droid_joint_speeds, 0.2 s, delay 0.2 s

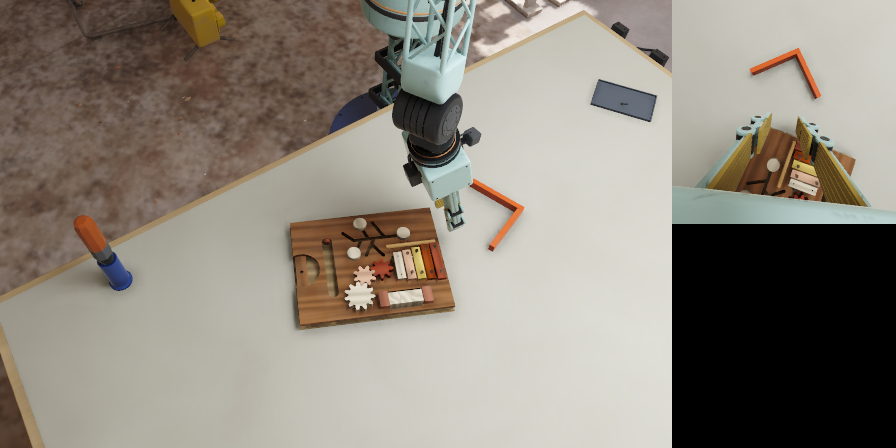R joints 39 59 106 32 26 -146, 623 -374 86, 4 26 -96, 97 -23 -2, 50. Torso joints 295. Base. Camera 1098 -937 1103, -47 29 -83, 54 84 -1

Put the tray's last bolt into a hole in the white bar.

[-0.02, -0.01, 0.19, 0.59, -0.01, 0.09, 0.72, 0.000, 0.000, 0.000, 0.00]
